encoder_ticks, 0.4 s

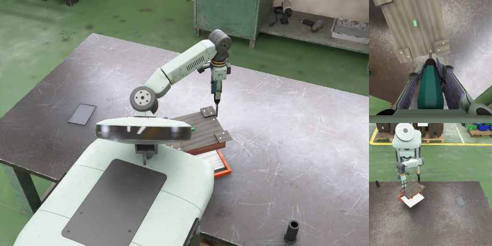R joints -42 119 78 73 65 109 -157, 765 0 337, 0 0 -100, 87 49 0, 27. Torso joints 615. Base. Camera -529 -409 1448, 67 29 -69, 39 -92 -1
1570,3400,2933,2878,2783,3284,257,27,615,0,0,2048

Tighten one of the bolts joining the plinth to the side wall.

1570,3401,2933,2877,2782,3284,258,0,615,0,0,2048
